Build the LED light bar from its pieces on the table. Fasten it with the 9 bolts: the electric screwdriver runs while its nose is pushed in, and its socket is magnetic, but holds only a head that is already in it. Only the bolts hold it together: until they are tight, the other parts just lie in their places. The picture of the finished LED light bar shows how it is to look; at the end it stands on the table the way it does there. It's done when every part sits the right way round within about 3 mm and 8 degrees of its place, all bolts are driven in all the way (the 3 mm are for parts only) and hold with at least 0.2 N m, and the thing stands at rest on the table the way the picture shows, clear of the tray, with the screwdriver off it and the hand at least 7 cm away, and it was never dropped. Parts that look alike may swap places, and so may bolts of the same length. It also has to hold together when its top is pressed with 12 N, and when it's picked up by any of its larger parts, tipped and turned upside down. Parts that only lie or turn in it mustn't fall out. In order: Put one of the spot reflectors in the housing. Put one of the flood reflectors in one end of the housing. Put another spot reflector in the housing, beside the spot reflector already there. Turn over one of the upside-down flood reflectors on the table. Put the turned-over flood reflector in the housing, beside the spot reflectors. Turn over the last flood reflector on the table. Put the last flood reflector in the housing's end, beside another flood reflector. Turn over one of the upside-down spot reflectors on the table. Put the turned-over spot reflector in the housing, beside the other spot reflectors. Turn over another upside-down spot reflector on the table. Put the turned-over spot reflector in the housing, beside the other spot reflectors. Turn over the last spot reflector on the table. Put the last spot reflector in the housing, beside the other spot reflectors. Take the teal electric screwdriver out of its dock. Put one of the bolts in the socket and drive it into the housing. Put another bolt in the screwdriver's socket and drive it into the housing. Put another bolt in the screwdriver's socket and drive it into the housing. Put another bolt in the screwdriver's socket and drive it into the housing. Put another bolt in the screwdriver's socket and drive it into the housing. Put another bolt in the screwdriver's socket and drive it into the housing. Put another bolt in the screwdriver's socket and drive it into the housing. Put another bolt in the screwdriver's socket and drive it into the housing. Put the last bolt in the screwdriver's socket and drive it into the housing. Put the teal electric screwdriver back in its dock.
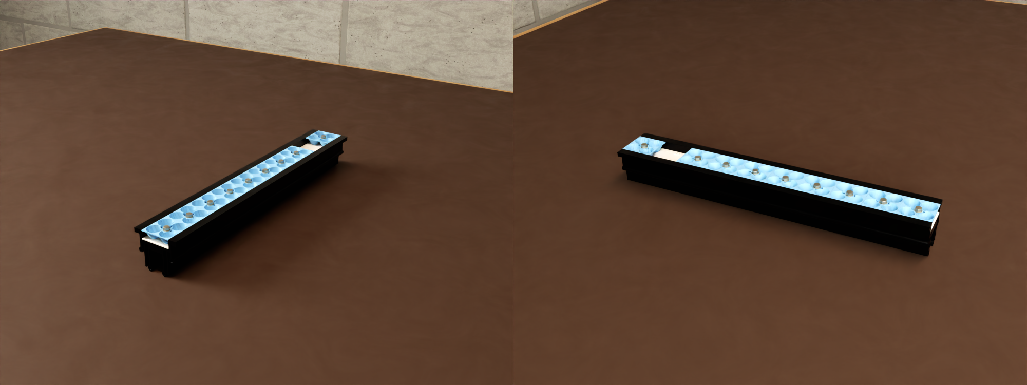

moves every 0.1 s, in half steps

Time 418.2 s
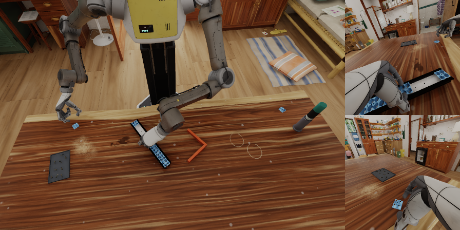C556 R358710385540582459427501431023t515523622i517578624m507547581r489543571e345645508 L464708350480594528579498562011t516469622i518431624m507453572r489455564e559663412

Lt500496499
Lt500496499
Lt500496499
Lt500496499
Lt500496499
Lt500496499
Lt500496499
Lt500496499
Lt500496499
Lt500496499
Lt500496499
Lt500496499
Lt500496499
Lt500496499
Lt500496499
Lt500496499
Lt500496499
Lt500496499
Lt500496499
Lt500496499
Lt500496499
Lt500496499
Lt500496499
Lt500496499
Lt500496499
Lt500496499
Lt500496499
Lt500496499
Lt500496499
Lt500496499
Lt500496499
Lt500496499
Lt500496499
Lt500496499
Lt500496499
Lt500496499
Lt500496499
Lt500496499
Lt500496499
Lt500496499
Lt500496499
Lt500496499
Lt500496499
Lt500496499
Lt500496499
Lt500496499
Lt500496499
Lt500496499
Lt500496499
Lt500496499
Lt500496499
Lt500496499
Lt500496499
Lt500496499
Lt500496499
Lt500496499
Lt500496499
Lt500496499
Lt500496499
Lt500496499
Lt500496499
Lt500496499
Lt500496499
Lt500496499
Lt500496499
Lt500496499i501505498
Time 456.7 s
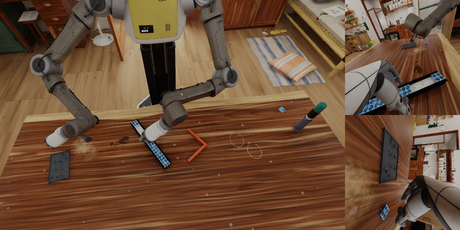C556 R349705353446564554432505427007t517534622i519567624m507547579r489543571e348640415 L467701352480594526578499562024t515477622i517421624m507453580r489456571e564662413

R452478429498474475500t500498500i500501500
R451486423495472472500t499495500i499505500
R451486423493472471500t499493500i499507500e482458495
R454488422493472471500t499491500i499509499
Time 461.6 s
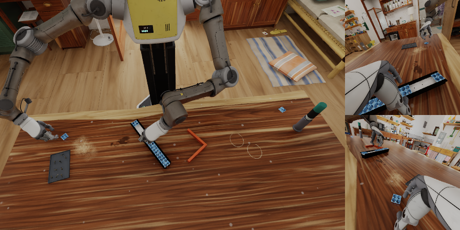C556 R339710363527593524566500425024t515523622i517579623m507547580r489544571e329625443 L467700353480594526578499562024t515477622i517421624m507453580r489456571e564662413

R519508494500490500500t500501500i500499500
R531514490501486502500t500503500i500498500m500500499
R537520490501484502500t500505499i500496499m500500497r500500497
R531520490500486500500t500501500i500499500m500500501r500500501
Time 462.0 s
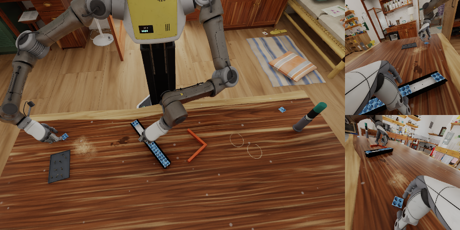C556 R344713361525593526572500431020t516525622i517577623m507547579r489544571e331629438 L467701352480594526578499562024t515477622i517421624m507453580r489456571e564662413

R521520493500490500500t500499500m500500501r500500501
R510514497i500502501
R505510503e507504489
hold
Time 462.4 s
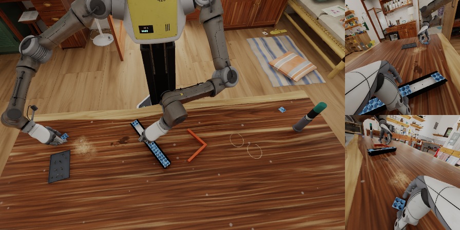C556 R347717360524593527575500434021t515525622i517577623m507547580r489544572e333632435 L467700352480594526578499562024t515477622i517421624m507453580r489456571e564662413

hold
hold
R501498502t501503500i500497500
Rt501505500i501493500
hold
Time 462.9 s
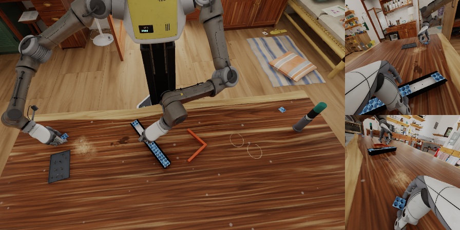C556 R346718360524593527575500434018t516527622i517575624m507547580r489544572e333632435 L467701353480594526578499562024t515477622i517421624m507453580r489456571e564662413

Rt501505500
Rt501505500i500495500
Rt500501500i500498500
Rt500503499i500496498m500500497r500500497
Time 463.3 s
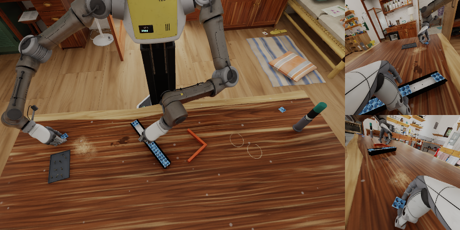C556 R346717360523593527575500434013t516530622i518571624m507547580r489544572e333632435 L467700353480594526578500562024t515477622i517421624m507453580r489456571e564662413

hold
R503498501t500505499i500495498m500500496r500500497
R503494501t500504499m500500497r500500497
R501492502i500497500m500500497r500500497
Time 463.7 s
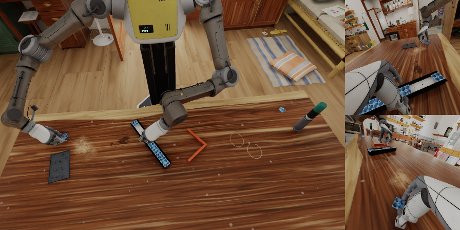C556 R346717360523593527575500434011t516531622i518569623m507547576r489544568e333631435 L467701353480594526578499562024t515477622i517421624m507453580r489456571e564662413

R501490502t500504499m500500497r500500497
R501482504t500504499m500500497r500501497
R503472503t500504499
R503472503t500503500i501496499
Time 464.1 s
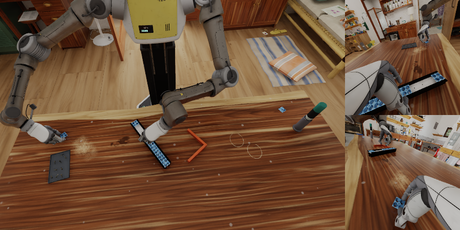C556 R346714360523593527575500434011t517531622i518569624m507547572r489544564e332629436 L467700352480594526578499562024t515477622i517421624m507453580r489456571e564662413

hold
Rt500503499r500501500
Rt500504499
Rt500504499
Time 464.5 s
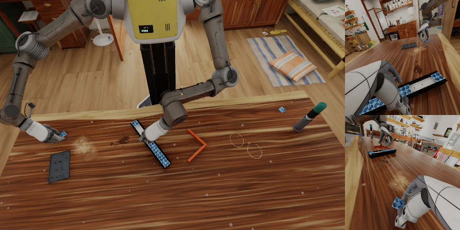C556 R346712360523593527575500434011t516531622i518569624m507547572r489545564e332628437 L467701352480594526578499562024t515477622i517421624m507453580r489456571e564662413

Rt500504499
Rt500504499
Rt500504499
Rt500504499
Rt500504499
Rt500504499
Rt500504499
Rt500504499
Rt500504499
Rt500504499
Rt500504499
Rt500504499
Rt499504499
Rt499504499
Rt499504499
Rt499504499
Rt499504499
Rt499504499
Rt499504499
Rt499504499
Rt499504499
Rt499504499
Rt499504499
Rt499504499
Rt499504499
Rt499504499
Rt499504499
Rt499504499
Rt499504499
Rt499504499
Rt499504499
Rt499504499
Rt499504499
Rt499504499
R505492503t499504499 L508498504
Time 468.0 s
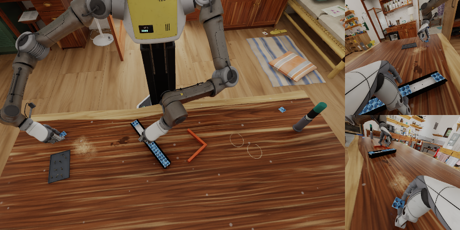C556 R347712360524593527575500434011t516531623i518569624m507547572r489546564e332628437 L467700353480594526578499562024t515477622i517421624m507453580r489456571e564662413

R511484503498496501500t499504499 L519496509501496502500
R526472502498490501500t499504499 L540496515503492501500
R551458501500484500500t499504499 L565494521503486501500
R569448499500478500500t499504499 L588494527503482501500
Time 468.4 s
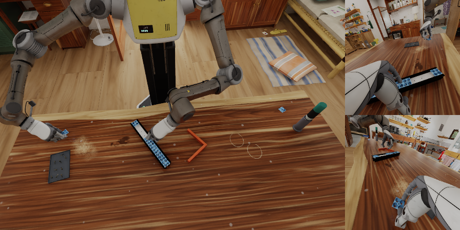C556 R354706360521593529581500441011t516531623i518569624m507547572r489546564e330626437 L477700355477594526573499568024t515477622i517421624m507453580r489456571e570663418

R581448497498474501500t499504499 L600494529503480503500
R584456499498470501500t499504499 L601496529503480503500
R587470497500468500500t499504499e514502464 L601498529503480503500
R591484496499468498500t499504499 L602498531505480503500
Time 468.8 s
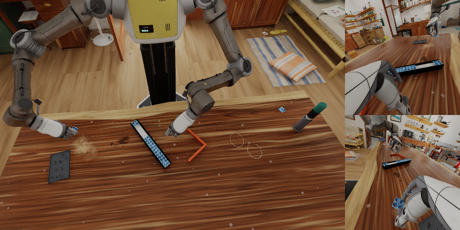C556 R371699359513594532592500460011t516531623i518569624m507547572r489546564e331624433 L498699361471593523562500578024t515477622i517421624m507453580r489456571e586664433

R594494498499468498500t499504499 L605498532505478503500
R594500498497468499500t499504499 L603498533503478503500
R592500498497470499500t499504499 L598500532503480503500
R588498499498470501500t499504499 L598502532503480503500
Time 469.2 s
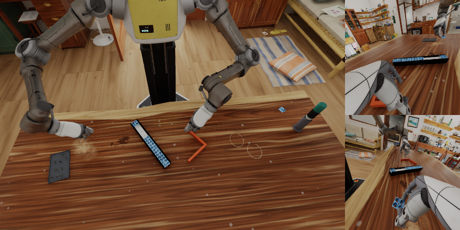C556 R390699358507594533598499482011t516531623i518569624m507547572r489546564e337629424 L519699367465592520549499587024t515477622i517421624m507453580r489456571e599662449

R588498499500470500500t499504499 L601500533503480503500
R588498499499470498500t499504499e542520447 L603500534503480503500
R590498501497468499500t499504499 L603502533503480503500
R592496498497468499500t499504498 L601502533501480504500
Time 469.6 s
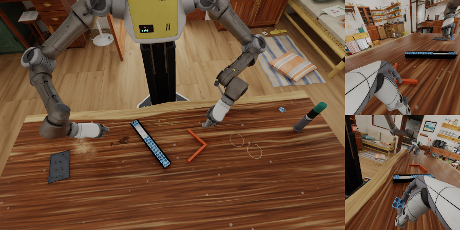C556 R408699357499595533600499505010t516531623i518569624m507547572r489546564e345633414 L540699373460590516536499593024t515477622i517421624m507453580r489456571e610655466

R594498498497468499500t499504498 L600500531501480504500
R594498498498468501500t499504499 L600498531503478503500e529464566
R592498498498470501500t499504499 L601498529503478503500
R590498499499470498500t499504499 L601500529501478504500
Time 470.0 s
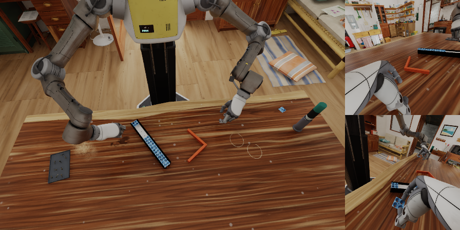C556 R425699356493595531597499525011t516531622i518569624m507547572r489546564e358638402 L558699378456589512522498597024t515477622i517421624m507453580r489456571e617647481

R586498500499470498500t499504499 L601498529501480504500
R589500501497468499500t499504499 L600498531501480504500
R589508501497468499500t499504499 L600500529501478502500
R589516501497470499500t499504499 L598502530501478502500
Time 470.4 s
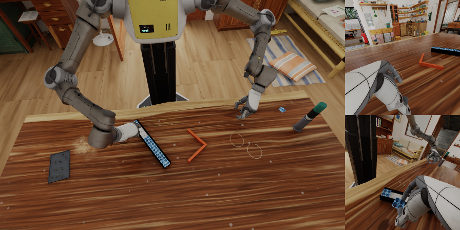C556 R446700356486595528587498549011t516531622i518569624m507547572r489546564e374642392 L583699385452588504505498600024t515477622i517421624m507453580r489456571e621637493

R584518501499472498500t499503499 L598502530501480504500
R573516500497474499500t499503499 L596500532501480504500
R551512501497482499500t499504499 L596500532501478504500
R526506502498490501500t499504499 L597500534501478504500
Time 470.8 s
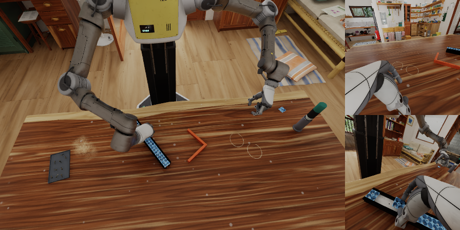C556 R460704355483595525578498562011t516531622i518569624m507547572r489546564e390644386 L604700390449586497490497599024t515477622i517421624m507453580r489456571e623629501

R507500502t499504499 L597498534499480503500
Rt499503499 L596496532499480503500
R498498501499500498500t499503499 L596498531501478502500
Rt499504499 L596498532501478504500
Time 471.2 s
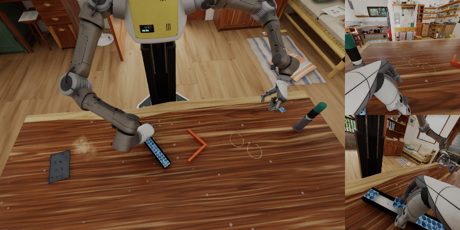C556 R460704355483595524578498563011t516531622i518569624m507547572r489546564e391644385 L624699397448584488474498597024t515477622i517421624m507453580r489456571e623626507

Rt499504499 L596498532499480504500
Rt499504499 L597504534499480503500
Rt499503499 L594516533501480502500
Rt499503499 L589528530501480502500
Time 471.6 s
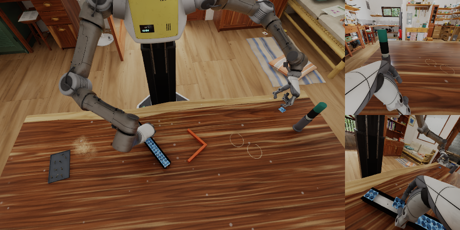C556 R460704355483596524578498563011t516531622i518569624m507547572r489546564e391644385 L645701403447583480461497592024t515477622i517421624m507453580r489456571e621629509

Rt499503499 L582538527499482503500
Rt499504499 L570538522498484501500
Rt499504499 L548530518500488500500
Rt499503499 L526518511
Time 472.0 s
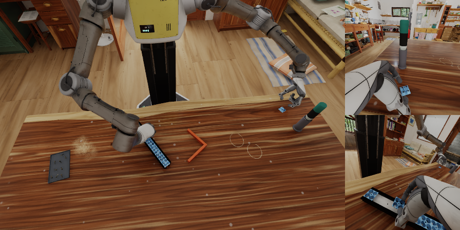C556 R461704355483596524578498563011t516531622i518569624m507547572r489546564e391644385 L658709407448581474452497588024t515477622i517421624m507453580r489456571e619637505

Rt499503499 L510506505
Rt499503499
Rt499504499
Rt499504499 L498496501
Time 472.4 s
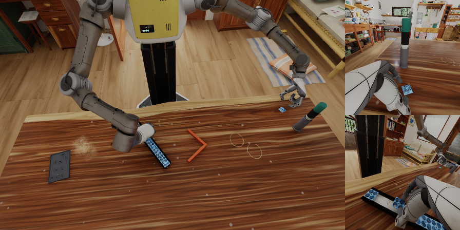C556 R460704355483596524578498563011t516531622i518569624m507547572r489546564e391644385 L659710407448582474452497587024t515477622i517421624m507453580r489456571e619638504

Rt499503499 L498496501500498500500
Rt499503499
Rt499503499
Rt499504499
Rt499504499
Rt499503499
Rt499503499
Rt499503499
Rt499503499
Rt499504499
Rt499504499
Rt499503499
Rt499503499
Rt499503499
Rt499504499
Rt499504499
Rt499503499
Rt499503499
Rt499503499
Rt499503499
Rt499504499
Rt499504499
Rt499503499
Rt499503499
Rt499503499
Rt499504499
Rt499504499
Rt499503499
Rt499503499
Rt499503499
Rt499503499
Rt499503499
Rt499504499
Rt499504499
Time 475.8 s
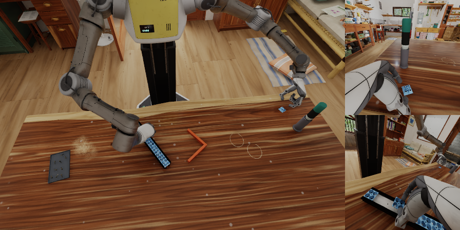C556 R460704355483596524578498563011t516531622i518569624m507547572r489546564e391644385 L659710407449582474451497587024t515477622i517421624m507453580r489456571e619637504

Rt499503499
Rt499503499
Rt499503499
Rt499504499
Rt499504499
Rt499503499
Rt499503499
Rt499503499
Rt499503499
Rt499503499
Rt499503499
Rt499504499
Rt499504499
Rt499503499
Rt499503499
Rt499503499
Rt499503499
Rt499503499
Rt499503499
Rt499504499
Rt499504499
Rt499503499
Rt499503499
Rt499503499
R497500503t499503499
R497504503499500498500t499503499
R497510503499500496500t499503499
R497514503496500495500t499503499
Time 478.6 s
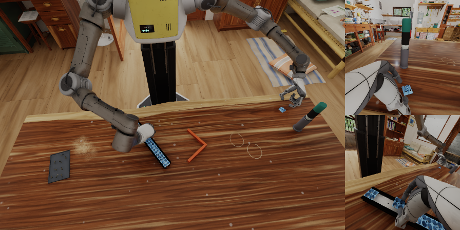C556 R460705355483596524578498563011t516531622i518569624m507547572r489546564e391645386 L659710407449582474451497587024t515477622i517421624m507453580r489456571e619637504

R497514503t499504499
R496512501t499504499
R496510501499500498500t498503499i500496498
R498506501t498503499
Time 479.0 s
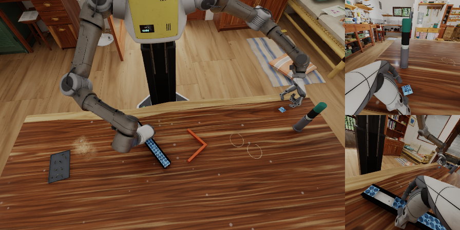C556 R460708355485596522578497563011t516531622i518569624m507547572r489546564e390646387 L659710407449582474451497587024t515477622i517421624m507453580r489456571e619637504

Rt499503499
R499500503t499504499
Rt499504499
Rt499504499
Rt499504499
Rt499504499
Rt499504499
Rt499504499
Rt499504499
Rt499504499
Rt499504499
Rt499504499
Rt499504499
Rt499504499
Rt499504499
Rt499504499
Rt499504499
Rt498504499
Rt498504499
Rt498504499
Rt498504499
Rt498504499
Rt498504499
Rt498504499
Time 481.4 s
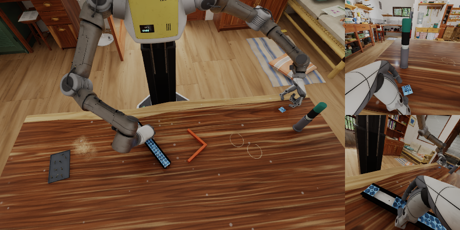C556 R460709355486596522578497563011t516530622i518568623m507547572r489546564e390646387 L659710407449582474451497587024t515477622i517421624m507453580r489456571e619637504

Rt498504499
Rt498504499i501497499
Rt498504499
Rt498504499
Rt498504499
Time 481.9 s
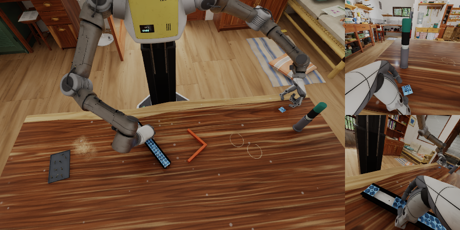C556 R460709355486596522578497563011t516531622i519569624m507547572r489546564e390646387 L659710407449582474451497587024t515477622i517421624m507453580r489456571e619637504

Rt498504499
Rt498504499
Rt498504499
Rt498504499
Rt498504499
Rt498504499
Rt498504499
Rt498504499
Rt498504499
Rt498504499
Rt498504499
Rt498504499
Rt498504499
Rt498504499
Rt498504499
Rt498504499
Rt498504499
Rt498504499
Rt498504499
Rt498504499
Rt498504499
Rt498504499
Rt498504499
Rt498504499
Rt498504499
Rt498504499
Rt498504499
Rt498504499
Rt498504499
Rt498504499
Rt498504499
Rt498504499
R499498503498498501500t498504499
Rt498504499
R499498503t498504499
R499498503498500501500t498504499
